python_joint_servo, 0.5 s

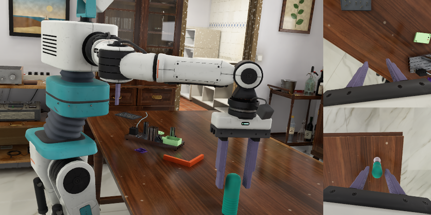R joints 94 116 -93 74 -92 91 -106, 147 -742 960, 0 0 -100, -91 42 0, 57. L joints 75 79 -85 111 -96 82 61, 390 399 908, 0 -1 -100, 48 -88 1, 65. Torso joints 403. Base. Camera -438 -1248 1292, 57 80 -21, 82 -57 7
right.servo_j([1.646, 2.018, -1.621, 1.297, -1.610, 1.582, -1.857])
right.gripper.move(0.057)
left.servo_j([1.311, 1.376, -1.477, 1.931, -1.674, 1.436, 1.065])
left.gripper.move(0.065)
torso.move(0.403)
base.move(0.000, 0.000, 0.000)

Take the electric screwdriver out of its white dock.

right.servo_j([1.696, 2.006, -1.862, 1.274, -1.577, 1.385, -1.860])
right.gripper.move(0.046)
left.servo_j([1.310, 1.376, -1.477, 1.930, -1.674, 1.435, 1.065])
